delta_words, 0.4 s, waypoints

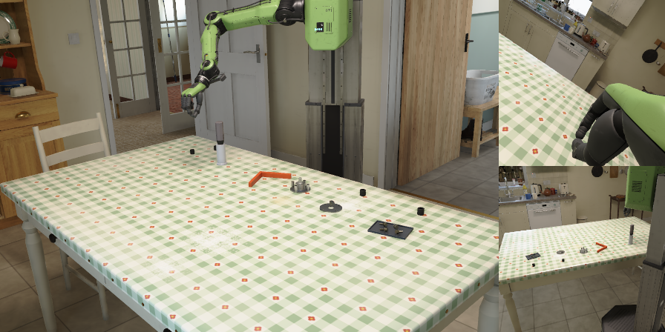R -254 445 2015, -8 97 -23, -65 -22 -72, 0, tips 17 38 120, 18 52 119, 6 44 71, -10 41 63. Base. Camera 686, -2 32 95, 100 5 0

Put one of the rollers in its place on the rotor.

R left 32 down 56 away 17 tipnear 4 cw 19 tipleft 1 open 39t498472504i497532506m500500502r500500503
